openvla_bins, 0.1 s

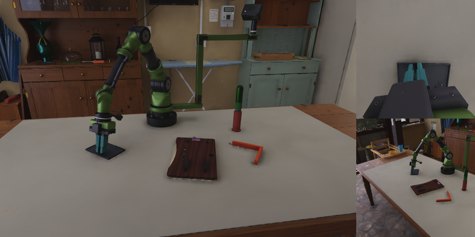R -319 129 997, -10 99 14, -92 -14 35, 10. Camera 507, 0 -93 -36

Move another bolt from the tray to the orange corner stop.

128 130 129 128 128 128 28
